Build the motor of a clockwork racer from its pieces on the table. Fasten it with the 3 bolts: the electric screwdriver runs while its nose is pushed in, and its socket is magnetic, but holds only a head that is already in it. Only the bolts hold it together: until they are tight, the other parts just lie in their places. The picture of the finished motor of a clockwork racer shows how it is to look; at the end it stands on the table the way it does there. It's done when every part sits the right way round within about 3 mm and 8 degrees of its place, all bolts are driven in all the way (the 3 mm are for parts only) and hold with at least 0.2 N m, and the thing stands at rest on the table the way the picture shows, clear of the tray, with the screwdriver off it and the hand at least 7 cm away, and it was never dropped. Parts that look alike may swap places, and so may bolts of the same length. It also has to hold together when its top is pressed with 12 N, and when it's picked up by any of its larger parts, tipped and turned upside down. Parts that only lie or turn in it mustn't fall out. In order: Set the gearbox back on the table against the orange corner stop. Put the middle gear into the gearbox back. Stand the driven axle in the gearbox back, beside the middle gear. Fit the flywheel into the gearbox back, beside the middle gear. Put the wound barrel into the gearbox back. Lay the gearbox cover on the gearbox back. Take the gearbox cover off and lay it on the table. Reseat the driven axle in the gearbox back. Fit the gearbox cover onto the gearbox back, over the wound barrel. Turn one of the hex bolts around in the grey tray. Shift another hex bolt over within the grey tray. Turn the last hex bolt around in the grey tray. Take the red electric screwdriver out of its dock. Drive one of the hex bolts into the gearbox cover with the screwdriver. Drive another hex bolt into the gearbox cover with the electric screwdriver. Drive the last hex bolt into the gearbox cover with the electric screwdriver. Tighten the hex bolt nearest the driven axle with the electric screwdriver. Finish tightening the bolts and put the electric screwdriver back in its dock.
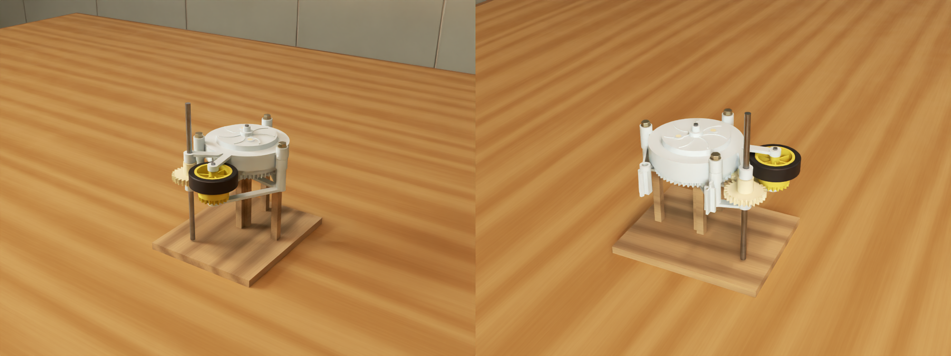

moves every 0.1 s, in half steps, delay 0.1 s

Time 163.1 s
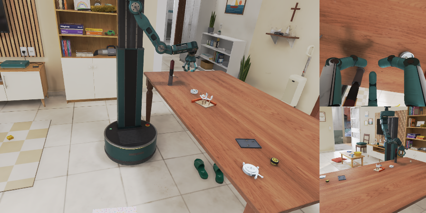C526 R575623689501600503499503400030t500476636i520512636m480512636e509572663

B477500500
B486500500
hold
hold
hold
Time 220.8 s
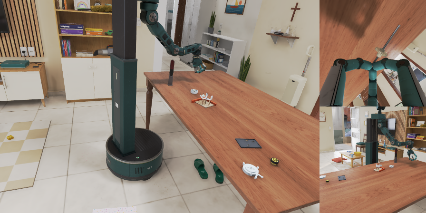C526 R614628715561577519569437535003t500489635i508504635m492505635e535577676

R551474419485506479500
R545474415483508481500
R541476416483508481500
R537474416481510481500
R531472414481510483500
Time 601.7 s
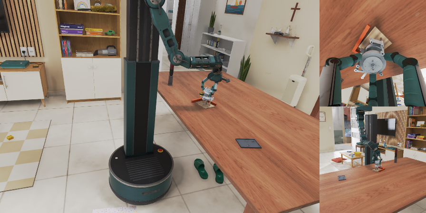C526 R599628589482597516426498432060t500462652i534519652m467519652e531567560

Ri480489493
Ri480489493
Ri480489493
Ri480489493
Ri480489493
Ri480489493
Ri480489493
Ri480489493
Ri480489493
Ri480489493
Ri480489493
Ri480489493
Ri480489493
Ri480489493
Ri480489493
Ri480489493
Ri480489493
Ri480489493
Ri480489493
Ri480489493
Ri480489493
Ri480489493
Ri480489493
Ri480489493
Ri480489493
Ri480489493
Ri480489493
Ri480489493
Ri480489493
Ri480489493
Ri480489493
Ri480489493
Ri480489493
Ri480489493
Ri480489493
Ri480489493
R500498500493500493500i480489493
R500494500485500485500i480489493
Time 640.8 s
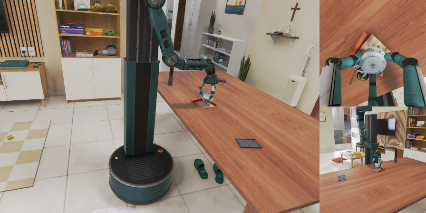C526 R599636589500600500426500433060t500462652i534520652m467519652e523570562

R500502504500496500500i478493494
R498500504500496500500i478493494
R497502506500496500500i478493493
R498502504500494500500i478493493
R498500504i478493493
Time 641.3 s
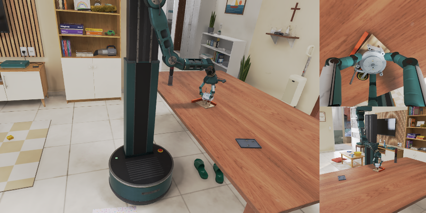C526 R599636590500600500428500430060t500462652i534520652m467519652e523570563

R496502504500496502500i478493493
R496502504500494500500i478493493
R498500504500494500500i478493493
R498500504i478493493
R497502506500498500500i478493493
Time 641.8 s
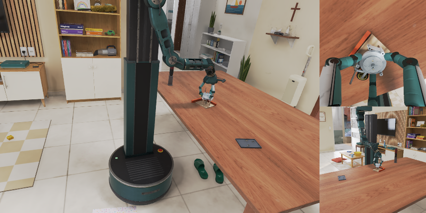C526 R599636591500600500432500427060t500462652i534520652m467519652e523570563

R499502506i478493493
R499502508i478493493m520489493
R499502510i478492493
R501500508i478493493
R501500506i478493493m520489493
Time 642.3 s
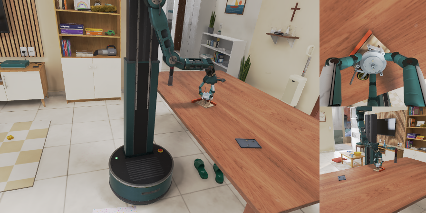C526 R599636592500600500432500426060t500462652i534520652m467519652e524570563

Rt500516496i479488493m520489493
hold
hold
Rt500516495
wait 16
Rm520489493
Rm520489493
Rm520489493
Rm520489493
Rm520489493
Rm520489493
Rm520489493
Rm520489493
Rm520489493
Rm520489493
hold
Rm520489493
Rm520489493
Ri479489493m520489493
Ri479489493m520489493
Ri479489493m520489493
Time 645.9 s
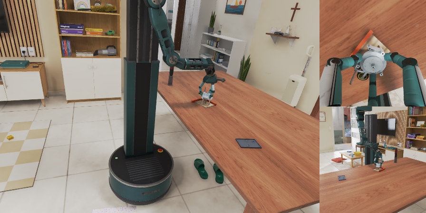C526 R599636593500600500433500426056t500464652i533519652m469518652e524569563

Ri479489493m520490493
Ri479489493m520490493
Ri479489493m520490493
Ri479489493m520490493
Ri479489493m520490493
Ri479489493m520490493
Ri479489493m520490493
Ri479489493m520490493
Ri479489493m520490493
Ri479489493m520490493
Ri479489493m520490493
Ri479489493m520490493
Ri479489493m520490493
Ri479489493m520490493
Ri479489493m520490493
Ri479489493m521490493
Ri479489493m521490493
Ri479489493m521490493
Ri479489493m521490493
Ri479489493m521490492
Ri479489493m521490492
Ri479489493m521490492
Ri479489493m521490492
Ri479489493m521490492
Ri479489493m521490492
Ri479489493m521490492
Ri479489493m521490492
Ri479489493m521490492
Ri479489493m521490492
Ri478489493m521490492
Ri478489493m521490492
Ri478489493m521490492
Ri478489492m521490492
Ri478489492m521490492
Ri478489492m521491492
Ri478489492m521491492
Ri478489492m521491492
Ri478489492m521491492
Ri478489492m521491492
Ri478489492m521491492
Ri478489492m521491492
Ri478489492m521491492
Ri478489492m521491492
R500502502i478489492m521491492
R500504502i478489492m521491492
Ri478489493m521491493
Ri479490493m520491493
Rt500508498i490495497m510496497
Rt500499500i500500501m500500501
Ri501500500m499500500
Rt500498500i501501500m499501500
Rt500498500i501501499m499501499
Rt500497500i502501500m498501500
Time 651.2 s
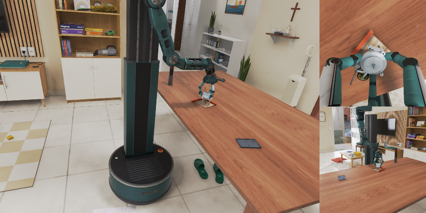C526 R599636593500600500432500426060t500463652i535520652m468519652e524569563

Rt500492500i507504500m492505500
Rt500492500i507504500
Ri504502500
hold
Rt500499501
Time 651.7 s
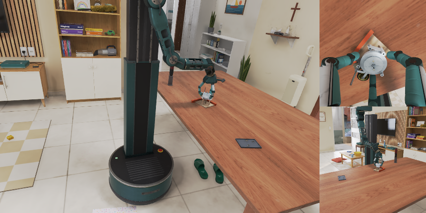C526 R599637593500600500432500426076t500454652i541524652m460523652e524569564

Rt500499501m499500501
R500490498
R500474498
R500464500
R500462500
R500460500
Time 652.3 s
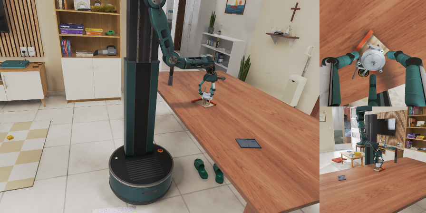C526 R599632593500600500432500426078t500453653i541524652m459524653e523570563

R500460500
R500470500
hold
hold
hold
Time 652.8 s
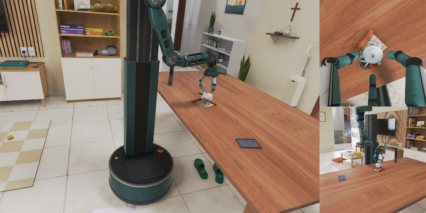C526 R599624593500600500432500426078t500453653i541524652m459524653e523570563

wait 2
Rt500499500i501500501m499500500
Rt500491502i507504502m493504501
Rt500482503i518511503m482511503
Rt500470501i527515501m473516501
Rt500473498i525514498m475515498
hold
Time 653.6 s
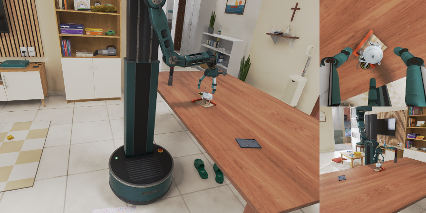C526 R599624593500600500432500426126t500429655i562536655m438536655e523570563

Rt500490498
Rt500495499
Rt500498500
Rt500501500
B504500500
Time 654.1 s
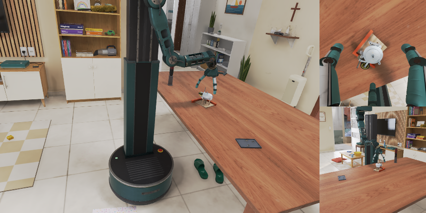C526 R599624593500600500432500426148t500415653i572542653m427542652e523570563

B513500499
R500500496 B523500499
B533500499
R503500490 B542500498
R503500492 B551500497
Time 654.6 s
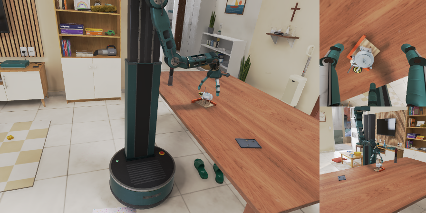C526 R603624582500600500432500426148t500416653i572542653m427542652e526570555

B557500497
B562500497
B564500497
B566500497
R500500498 B567500497
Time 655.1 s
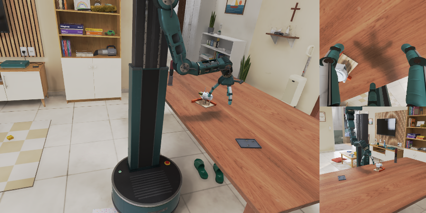C526 R614624549500600500432500427148t500416653i572542653m427542652e537570524

B565500497
B561500497
B556500497
B549500497
R498500504500500500500 B541500498
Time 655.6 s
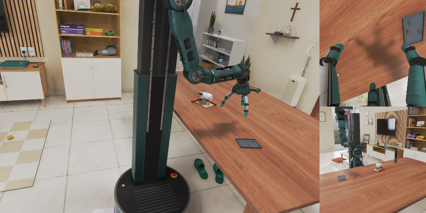C526 R626624516500600500431500428148t500416653i572542653m427542652e548570491

B532500498
R498500506 B522500499
B512500500
R498498508
hold
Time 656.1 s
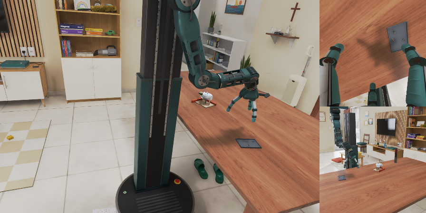C526 R630624503500600501430500428148t500416653i572542653m427542652e553570476

hold
hold
hold
hold
hold
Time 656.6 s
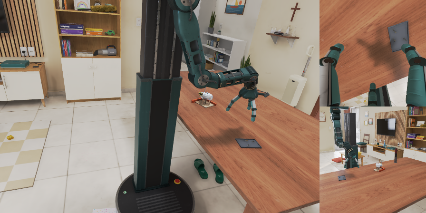C526 R629624504500600500430500428148t500416653i572542653m427542652e553570477

R500500502
hold
hold
hold
hold
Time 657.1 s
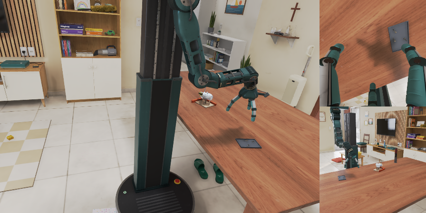C526 R629624504500600500430500428148t500416653i572542653m427542652e553570477

R500498492500498500500t500505500i496498500m504497500
R503492480500494500500t500511500i491495500m509495500
R504484462500490500500t500511500i490494500m510494500
R507478446500484500500t500509500i491495500m509495500
R508474432500480500500t500506500i497498500m504498500
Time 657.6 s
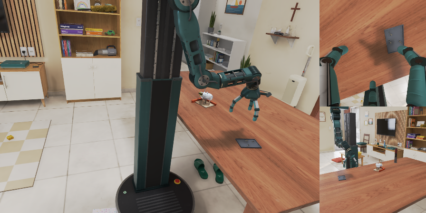C526 R630621498500600500435500424129t500427653i563536653m437537653e553570475

R511472422500478500500t500501500m501500500
R511472424500480502500t500499501i493496501m507496501
R510474432500482502500t500506501i483490501m517490501
R507478442498484500500t500516501i474485499m526485499
R507482454498486500500t500519500i477487499m522487499
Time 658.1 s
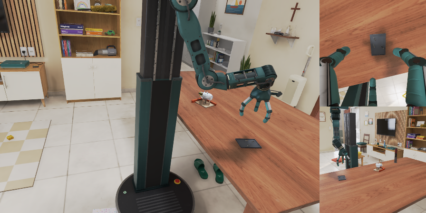C526 R633614479500600501450500413107t500433654i551529654m449529654e558568468

R504488468500490502500t500496498i512507499m487507499
hold
R500498496i521512499
R500500500
hold
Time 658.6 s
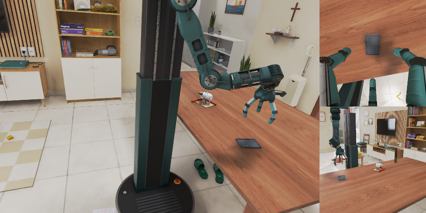C526 R634612473500600500456500410116t500433652i557533653m442533653e561566465

hold
R500506500
R500520500e498520500
R498536500e500540500
R498548500e500554500
R500554500e500558500
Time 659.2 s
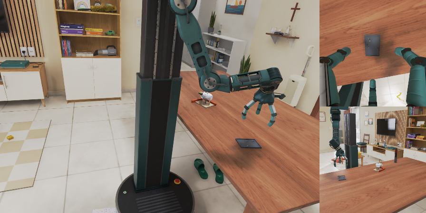C526 R634617473499600500455500410119t500432652i559534652m441534653e561570465

R500556500e500560500
R500552500e502560500
R502540500e502556500
R502526500e504542500
hold
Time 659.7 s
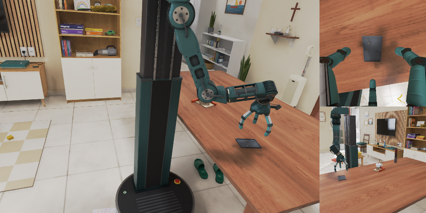C526 R634630473499600500455500411119t500432652i559534652m441534653e561583465

hold
hold
hold
hold
hold
R498506500
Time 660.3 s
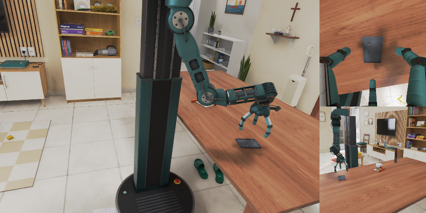C526 R634632473500600500455500410119t500432652i559534652m441534653e562586465

R498514500
R500518500
R500516500
R500512500
hold
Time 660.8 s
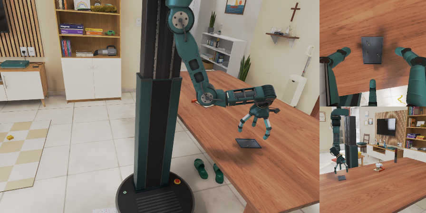C526 R634635473499600500455500411119t500432652i559534652m441534653e561586465

hold
hold
hold
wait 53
B506500500
B519500500
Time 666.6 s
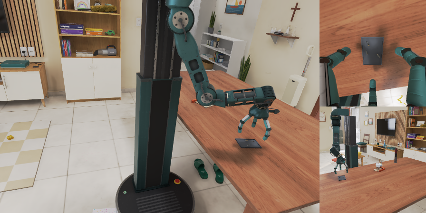C526 R634636473500600500455500410119t500432652i559534652m441534653e561586465

B535500500
B546500500
B551500500
B547500500
B537500500
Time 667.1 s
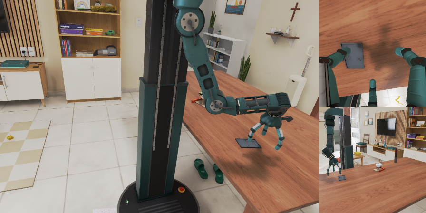C526 R641636452499600500455500410119t500432652i559534652m441534653e567586447

B522500500
hold
hold
hold
hold
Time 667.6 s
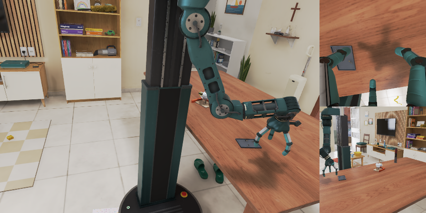C526 R643636446500600500455500410119t500432652i559534652m441534653e570586437

hold
hold
hold
hold
hold
